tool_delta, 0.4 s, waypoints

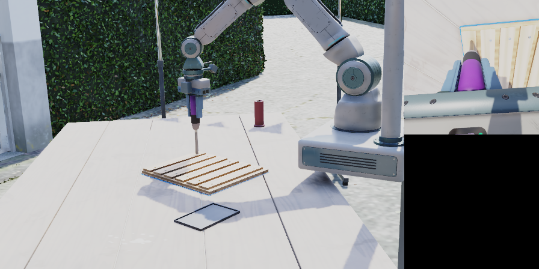R -42 414 1885, 0 100 0, 70 0 -71, 31. Base. Camera 574, -1 25 97, 100 4 0

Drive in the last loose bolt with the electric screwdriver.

R500500504500500500471 B500500500
